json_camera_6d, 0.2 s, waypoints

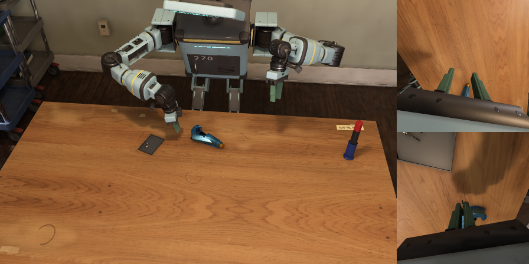R -98 -19 1946, 23 69 69, 5 -71 70, 6. L 329 -147 1770, -1 92 39, -61 31 -73, 40. Base. Camera 2157, -3 -72 -69
{"right": {"position": [-0.098, -0.019, 1.946], "rotation": [-0.972, 0.130, 0.194, 0.045, -0.712, 0.701], "gripper": 0.006}, "left": {"position": [0.329, -0.147, 1.770], "rotation": [0.795, 0.244, -0.555, -0.606, 0.310, -0.732], "gripper": 0.040}, "base": [0.000, 0.000, 0.000]}

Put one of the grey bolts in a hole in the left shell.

{"right": {"position": [-0.065, -0.030, 1.947], "rotation": [-0.854, 0.353, 0.382, 0.030, -0.701, 0.713], "gripper": 0.000}, "left": {"position": [0.329, -0.148, 1.769], "rotation": [0.796, 0.244, -0.555, -0.606, 0.310, -0.733], "gripper": 0.040}, "base": [0.000, 0.000, 0.000]}
